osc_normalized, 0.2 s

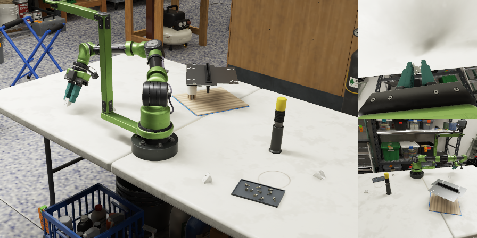R 1 486 815, -54 -8 -84, 15 -99 0, 22. Camera -1131 -1054 1618, 69 58 -43, 65 -76 3

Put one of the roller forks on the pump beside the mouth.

[0.147, -0.109, 0.185, 0.016, -0.258, -0.125, 1.00]
